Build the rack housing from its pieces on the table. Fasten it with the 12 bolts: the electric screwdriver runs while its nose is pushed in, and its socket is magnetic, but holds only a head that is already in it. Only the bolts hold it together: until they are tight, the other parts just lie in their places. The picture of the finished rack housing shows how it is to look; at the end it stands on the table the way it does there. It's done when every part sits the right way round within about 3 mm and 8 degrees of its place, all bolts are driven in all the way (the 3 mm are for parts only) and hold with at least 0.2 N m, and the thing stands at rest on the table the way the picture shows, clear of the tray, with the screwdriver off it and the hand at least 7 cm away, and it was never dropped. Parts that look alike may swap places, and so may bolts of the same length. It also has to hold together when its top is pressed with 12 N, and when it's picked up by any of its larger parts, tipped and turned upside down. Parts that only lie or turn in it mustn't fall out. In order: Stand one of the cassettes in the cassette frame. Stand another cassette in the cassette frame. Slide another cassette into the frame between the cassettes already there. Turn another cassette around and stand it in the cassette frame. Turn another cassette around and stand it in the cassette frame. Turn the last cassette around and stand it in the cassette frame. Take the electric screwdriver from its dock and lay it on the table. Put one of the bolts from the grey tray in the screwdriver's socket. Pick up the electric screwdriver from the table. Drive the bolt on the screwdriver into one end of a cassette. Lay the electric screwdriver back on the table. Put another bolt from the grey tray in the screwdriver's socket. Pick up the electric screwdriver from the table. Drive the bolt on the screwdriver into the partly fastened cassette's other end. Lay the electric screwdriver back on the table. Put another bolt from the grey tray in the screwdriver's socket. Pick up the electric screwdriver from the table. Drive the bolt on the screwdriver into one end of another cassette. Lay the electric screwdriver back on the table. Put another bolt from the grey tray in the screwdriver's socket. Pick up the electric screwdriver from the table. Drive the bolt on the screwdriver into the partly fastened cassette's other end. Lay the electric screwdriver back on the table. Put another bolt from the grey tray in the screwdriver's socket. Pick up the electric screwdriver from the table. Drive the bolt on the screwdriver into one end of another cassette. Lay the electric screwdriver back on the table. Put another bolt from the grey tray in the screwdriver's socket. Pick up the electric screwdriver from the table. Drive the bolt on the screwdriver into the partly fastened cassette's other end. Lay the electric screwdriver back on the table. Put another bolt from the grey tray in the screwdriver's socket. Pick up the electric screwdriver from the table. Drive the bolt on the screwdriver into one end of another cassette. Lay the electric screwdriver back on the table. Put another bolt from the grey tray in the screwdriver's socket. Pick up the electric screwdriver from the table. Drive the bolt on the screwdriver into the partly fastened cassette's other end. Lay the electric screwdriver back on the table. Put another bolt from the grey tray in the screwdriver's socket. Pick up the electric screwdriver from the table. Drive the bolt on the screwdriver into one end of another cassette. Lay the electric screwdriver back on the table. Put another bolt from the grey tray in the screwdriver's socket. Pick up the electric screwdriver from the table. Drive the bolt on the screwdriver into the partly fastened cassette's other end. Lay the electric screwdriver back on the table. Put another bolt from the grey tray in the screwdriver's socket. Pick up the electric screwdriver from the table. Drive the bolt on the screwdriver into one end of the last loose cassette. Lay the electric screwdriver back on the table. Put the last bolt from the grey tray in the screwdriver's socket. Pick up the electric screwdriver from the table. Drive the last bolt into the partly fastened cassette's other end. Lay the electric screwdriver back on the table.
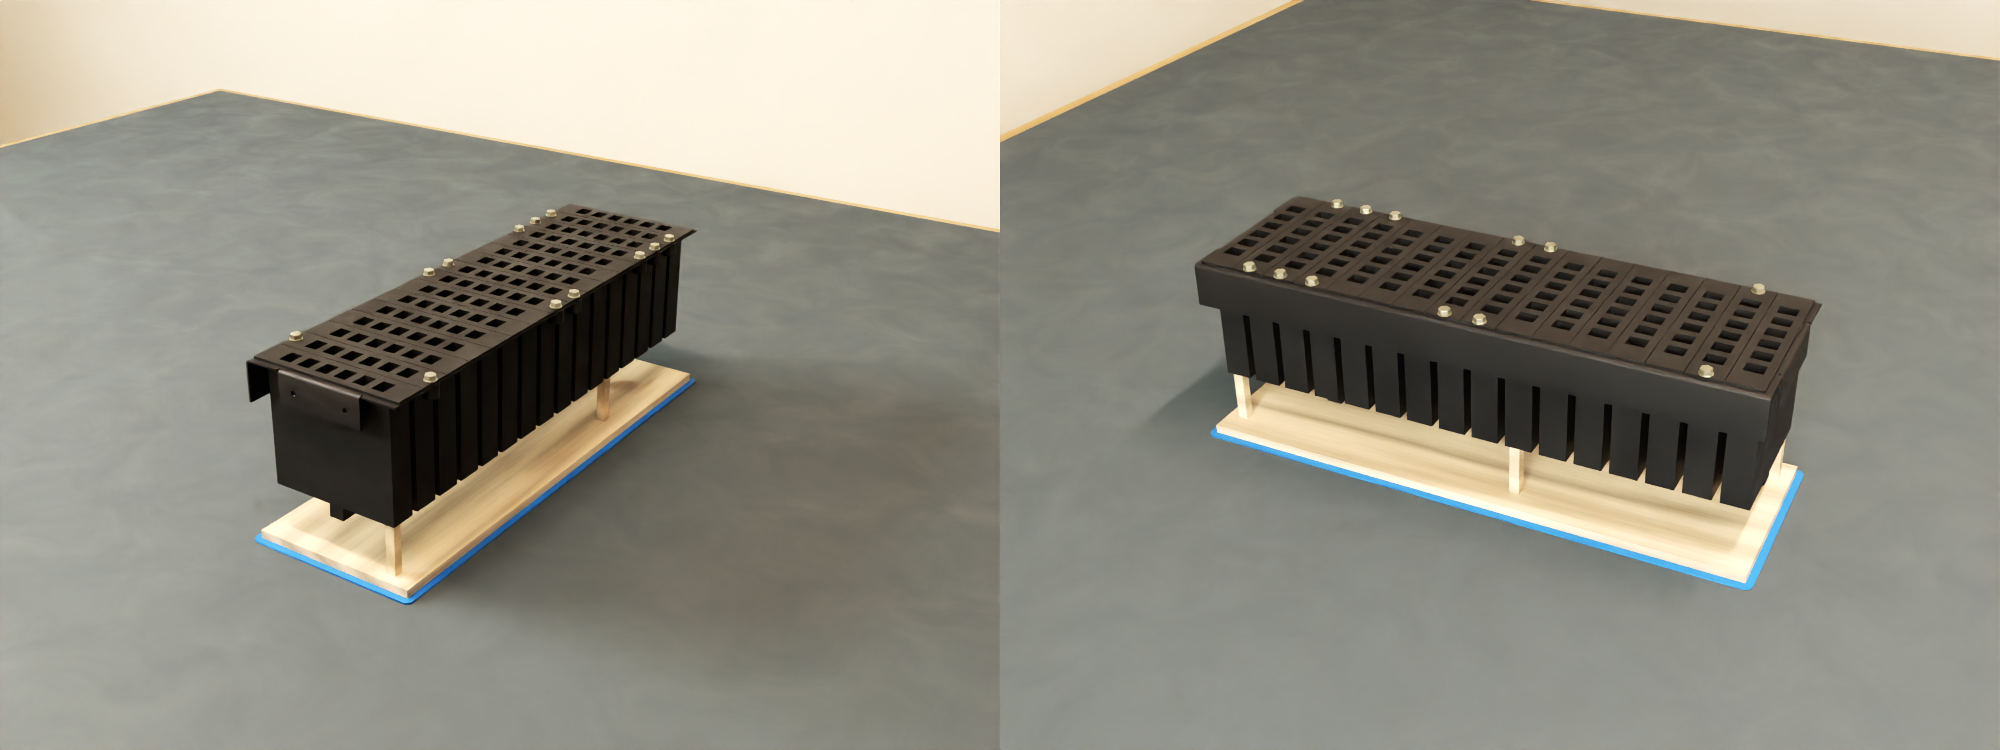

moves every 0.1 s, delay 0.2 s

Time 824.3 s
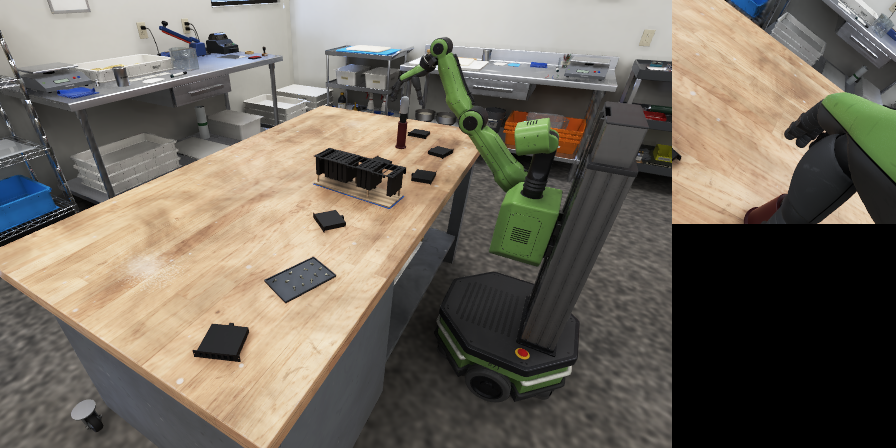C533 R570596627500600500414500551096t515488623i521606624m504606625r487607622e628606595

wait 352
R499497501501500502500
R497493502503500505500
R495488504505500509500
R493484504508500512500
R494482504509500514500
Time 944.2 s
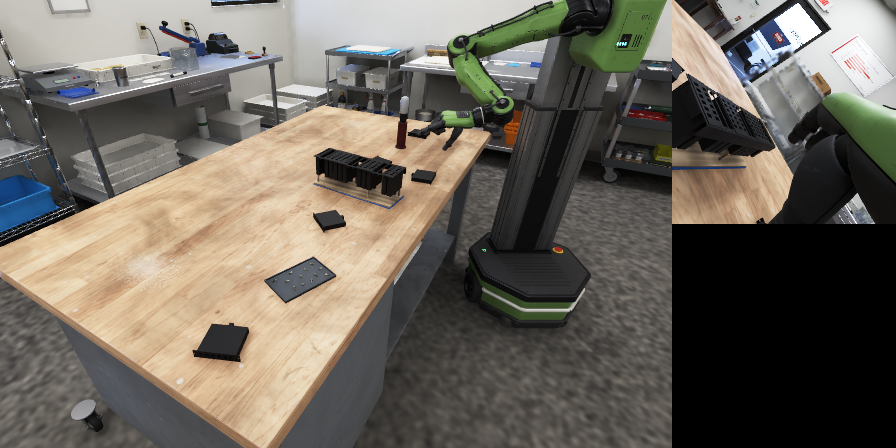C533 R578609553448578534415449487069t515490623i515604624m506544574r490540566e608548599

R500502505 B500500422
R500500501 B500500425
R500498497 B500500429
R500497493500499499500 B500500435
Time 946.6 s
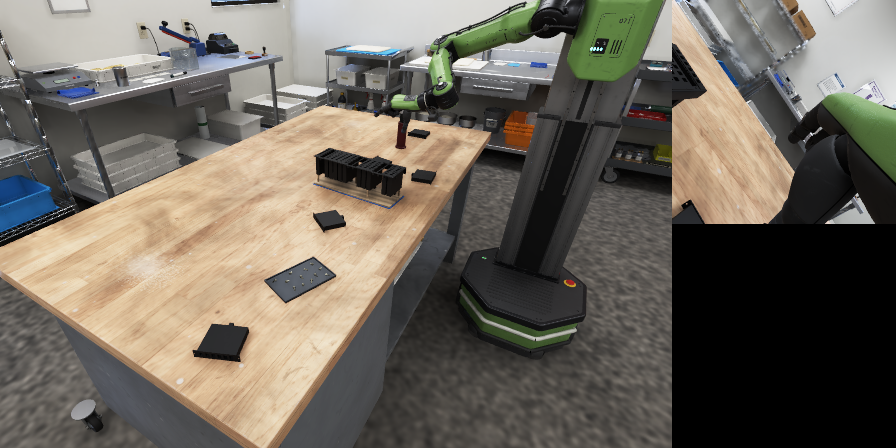C533 R547604579469582548413455522069t515490623i515604624m506544574r490540566e600551622

B569500499
B572500499
B573500500
B574500500
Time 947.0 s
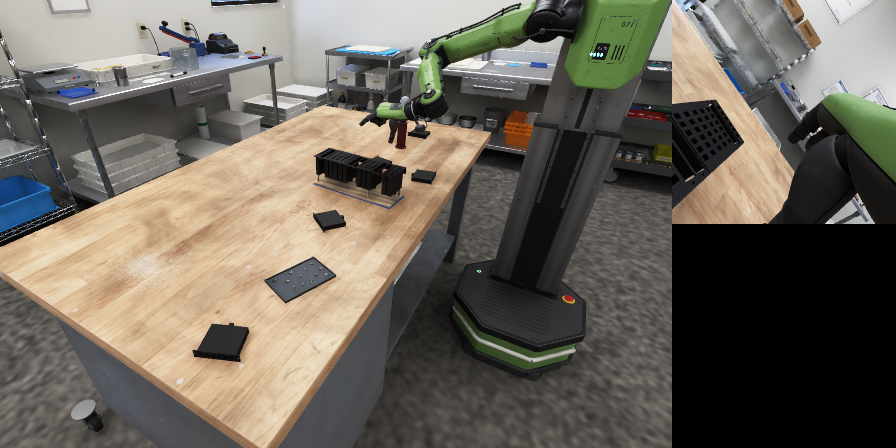C533 R532604554469582548413455522069t515490623i515604624m506544574r490540566e585551597

B574500500
B574500500
B573500500
B571500499
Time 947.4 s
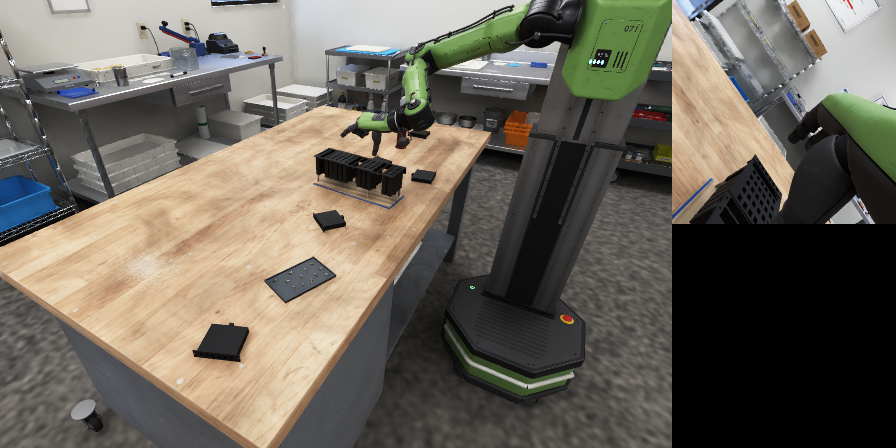C533 R515604526469582548413455522069t515490623i515604624m506544574r490540566e569551570

B570500499
B568500500
B565500500
B561500500
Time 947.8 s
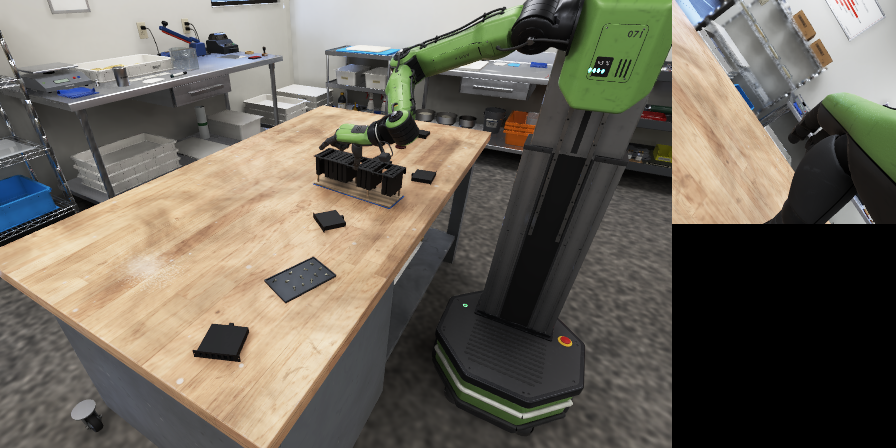C533 R499604500469582548413455522069t515490623i515604624m506544574r490540566e553551543

B558500500
B554500500
B549500500
B544500500
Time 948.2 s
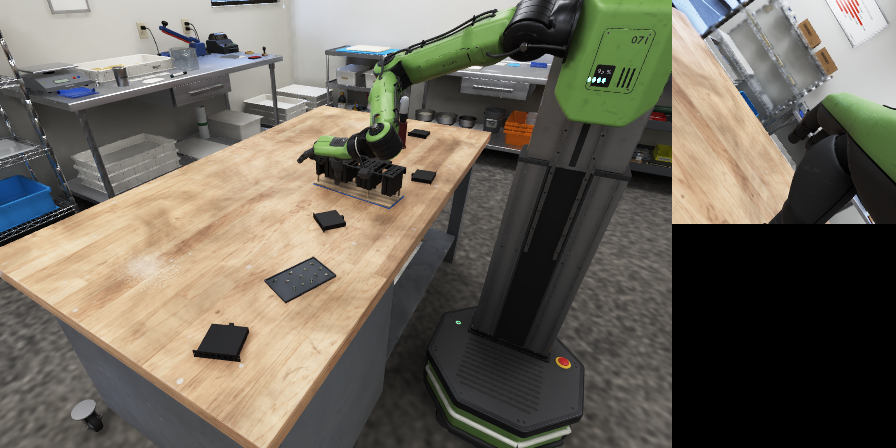C533 R486604477469582548413455522069t515490623i515604624m506544574r490540566e539551520

B539500500
B534500500
B529500500
B523500499
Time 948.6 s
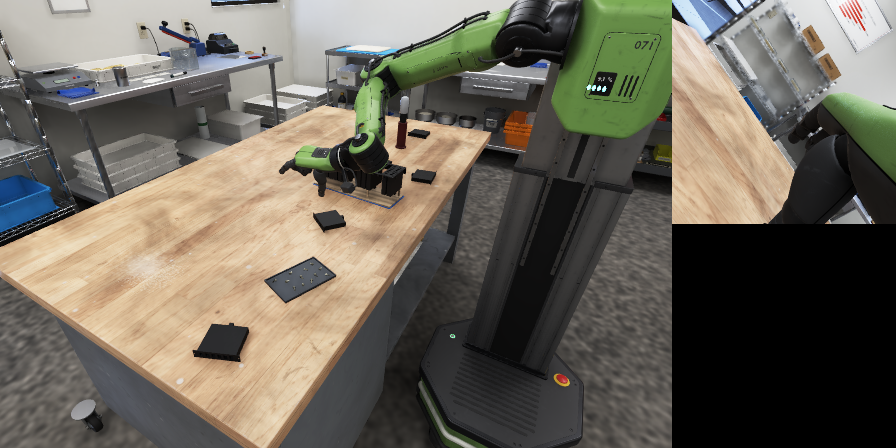C533 R476604461470582548413455522069t515490623i515604624m506544574r490540566e529551503

B517500499
B510500500
B504500500
R501500502 B501500497
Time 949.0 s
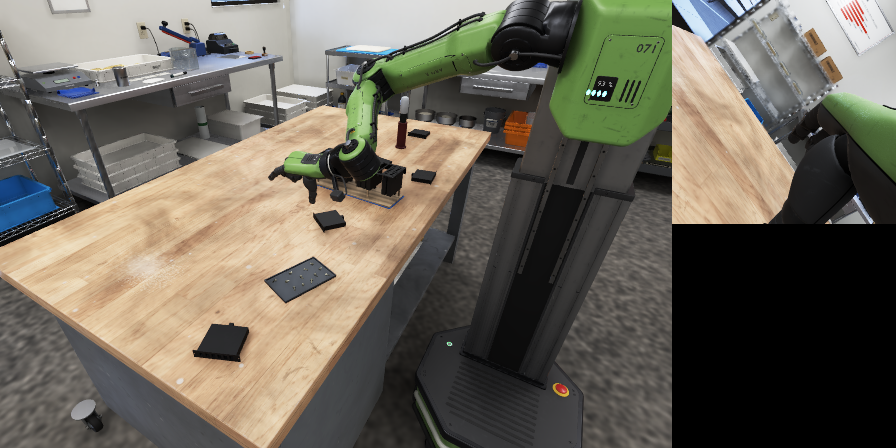C533 R472604453470582548414455522069t515490623i515604624m506544574r490540566e524551494

R501501505500501501500 B500500489
R501503509501502501500 B500500480
R502504513501503502500 B500500471
R503505515501504502500 B500500463
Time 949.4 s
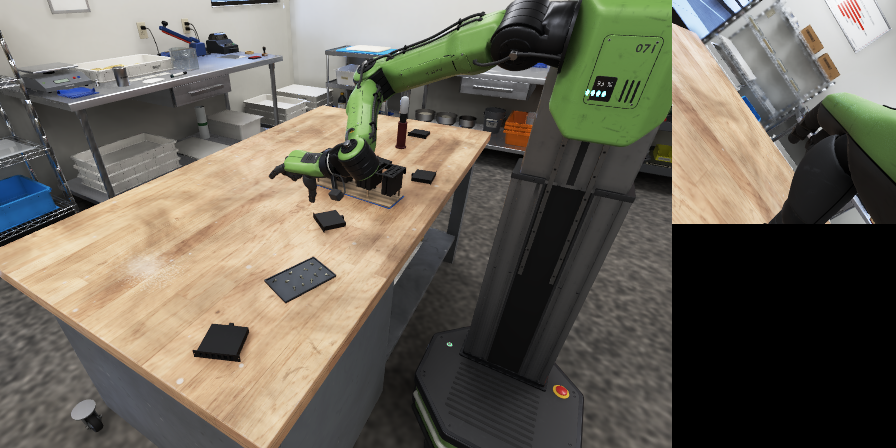C533 R472604458470582549415454525069t515490623i515604624m506544574r490540566e524550495

R504505516502504502500 B500500456
R505504515502504501500 B500500449
R505504514502504501500 B500500443
R506505513501503501500 B500500436
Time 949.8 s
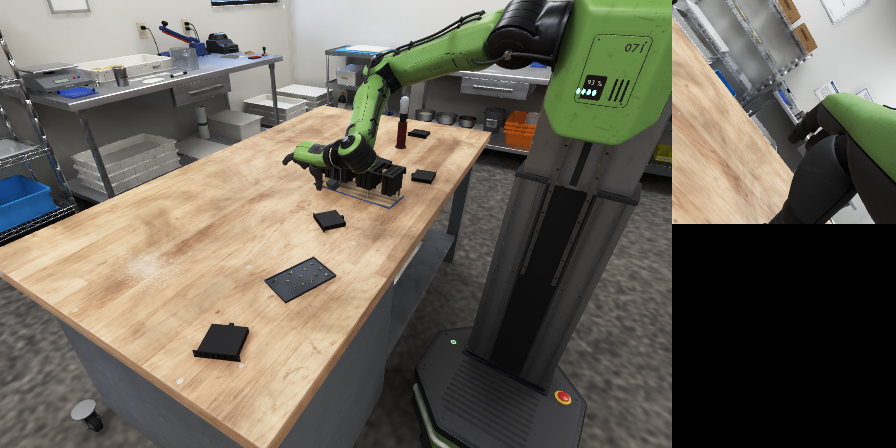C533 R477607483477580556421451538069t515490623i515604624m506544574r490540566e531549507

R506504512501503501500 B500500431
R506503511501503501500 B500500426
R507503509501502501500 B500500423
R506502507501502501500 B500500420
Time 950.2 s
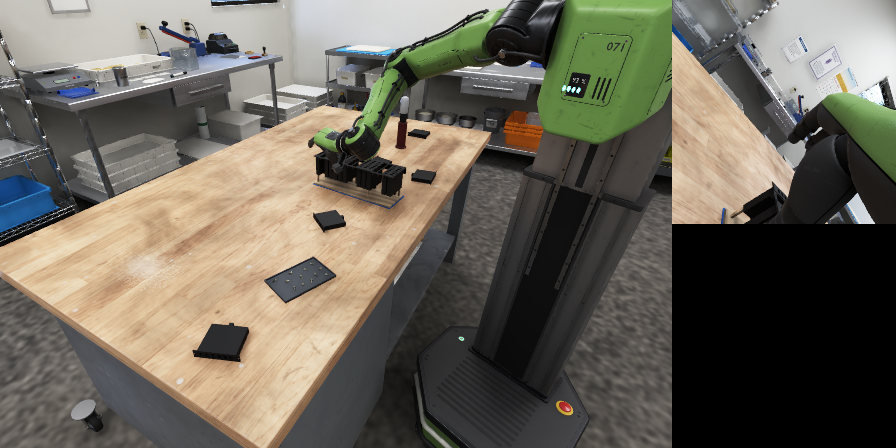C533 R492609517491578562433449555069t515490623i515604624m506544574r490540566e547548526

R505502505 B500500419
R504502504501501500500 B500500417
R503501503 B500500417
R502500502 B500500417
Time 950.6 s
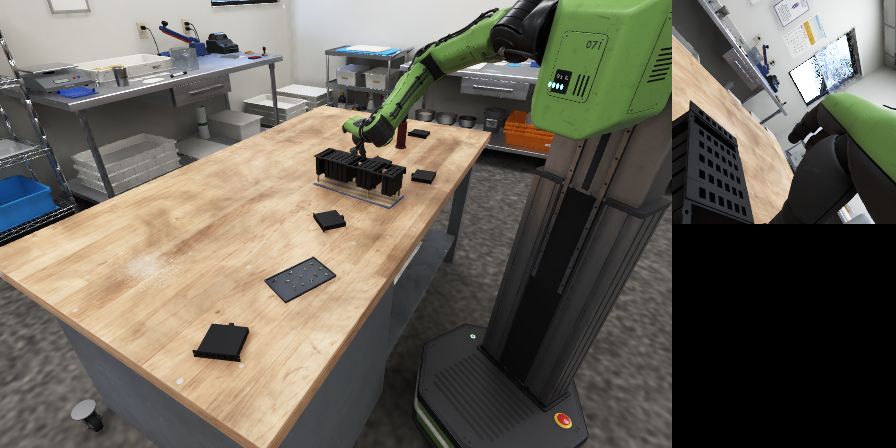C533 R518610551507577563450448569069t515490623i515604624m506544574r490540566e571548544

R501499500 B500500419
R499498498 B500500421
R496498497 B500500425
R494498497499499500500 B500500429
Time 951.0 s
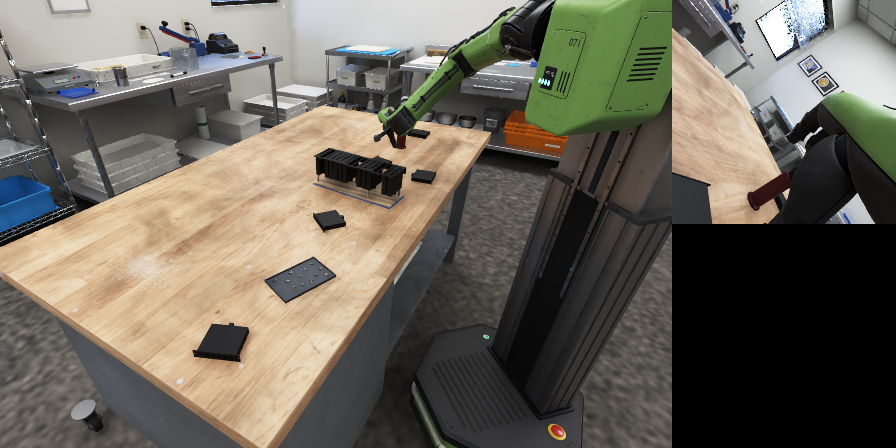C533 R549610576522577560469447579069t515490623i515604624m506544574r490540566e599547556

R493497497499498500500 B500500434
R491496497499498500500 B500500440
R489496496498498500500 B500500446
R488496496498497500500 B500500454
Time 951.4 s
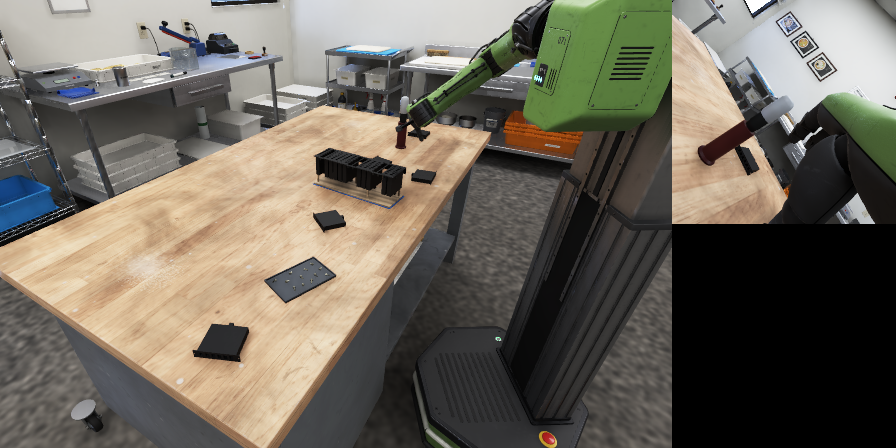C533 R577609589533578553485448584069t515490623i515604624m506544574r490540566e624548561

R487495496498497501500 B500500461
R486494497498497501500 B500500469
R485494497498496501500 B500500477
R485494497498496501500 B500500485
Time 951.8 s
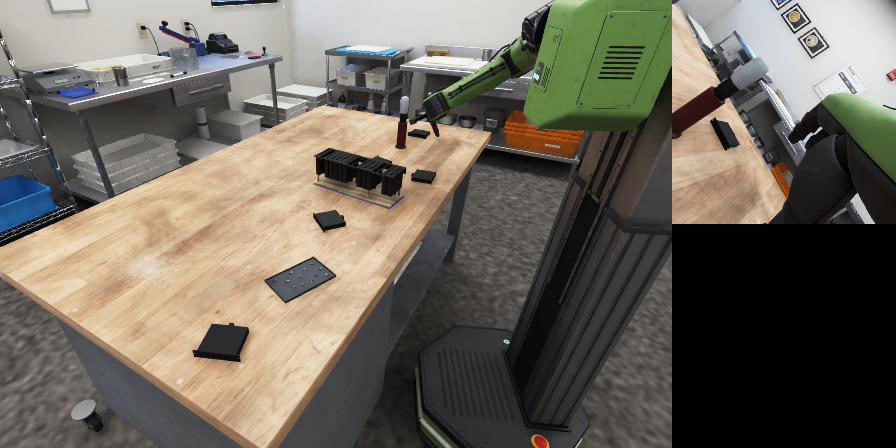C533 R592607595537579548494451587069t515490623i515604624m506544574r490540566e641549561

R484494497498496501500
R485495496498496501500
R488496497498496500500
R492498498
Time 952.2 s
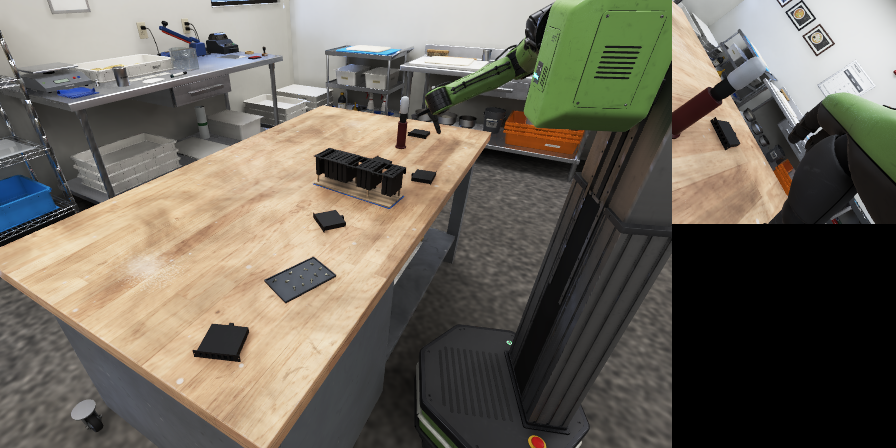C533 R591605595535581546492453588069t515490623i515604624m506544574r490540566e645550560

R496499499499499501500
hold
hold
hold
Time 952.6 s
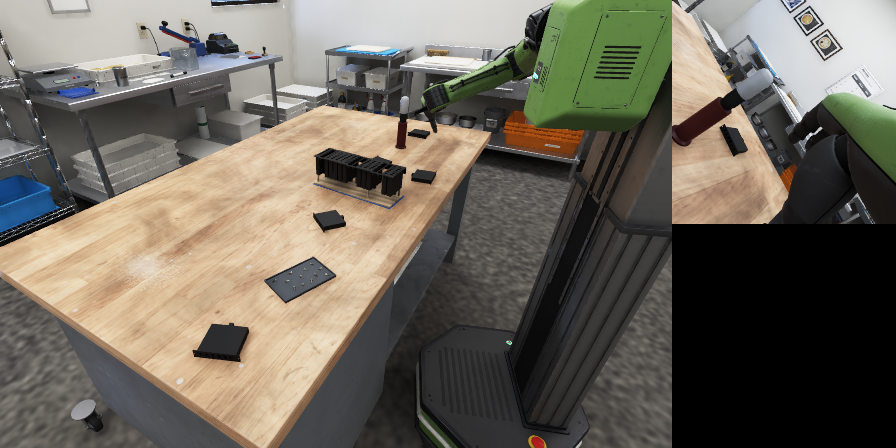C533 R588604594533582546490455589069t515490623i515604624m506544574r490540566e644550560

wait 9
R500502498499500501500
R501510493498502505500
R502519487495504510500
R502528480493507514500
R502532474491509517500
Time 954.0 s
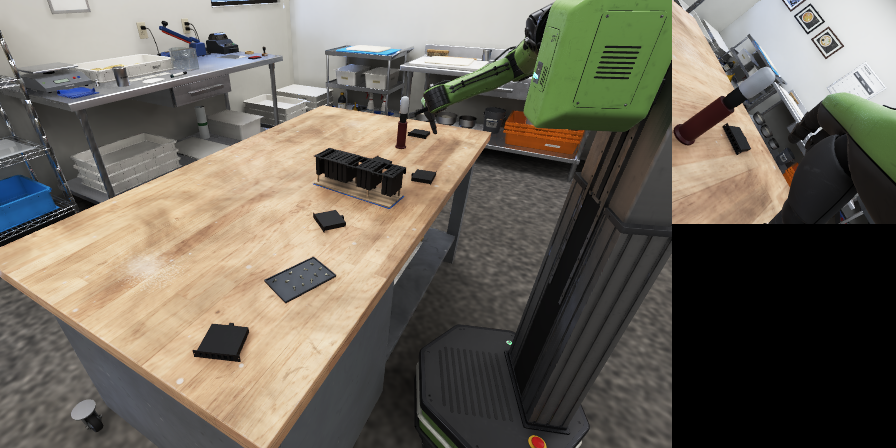C533 R588606593531584544492456589069t515490623i515604624m506544574r490540566e645552559

R501533470491510518500
R500531469491510518500
R499530468491511518500
R499529468491512518500
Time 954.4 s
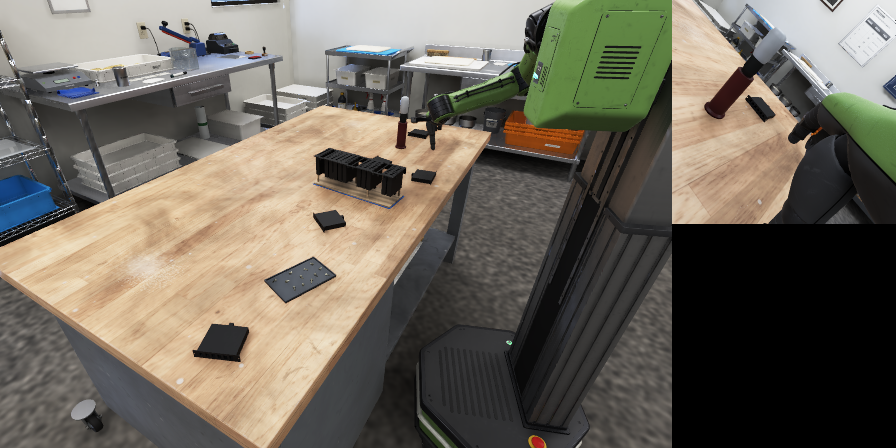C533 R588619582515594531513467593069t515490623i515604624m506544574r490540566e649562553

R498525471492512516500
R497520475493510512500
R497514481495507509500
R498509488497504506500
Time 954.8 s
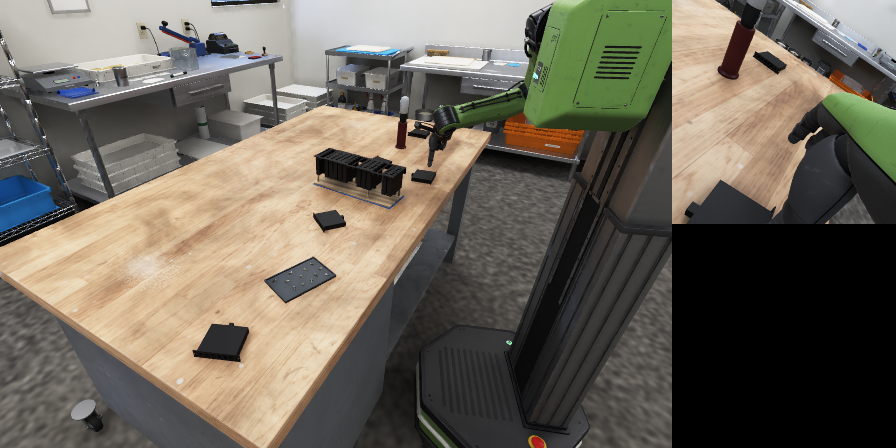C533 R587632569494598518535485592069t515490623i515604624m506544574r490540566e653572543

R499505494498502502500
hold
hold
hold
